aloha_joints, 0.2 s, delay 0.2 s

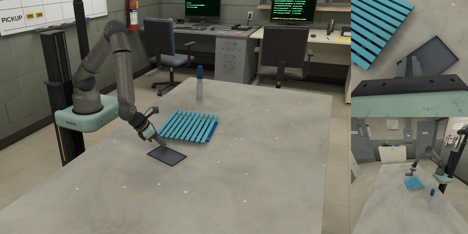R joints 6 40 -27 113 83 54 43, 560 -121 40, 46 44 -77, 69 -72 0, 11. Torso joints 432. Base. Camera 1154 -1168 725, -41 81 -42, 90 44 -2
[0.101, 0.697, -0.474, 1.980, 1.447, 0.939, 0.755, 0.10, 0.432, 0.000, 0.000, 0.000]

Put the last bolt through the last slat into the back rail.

[0.152, 0.683, -0.404, 2.124, 1.823, 0.912, 0.582, 0.10, 0.432, 0.000, 0.000, 0.000]
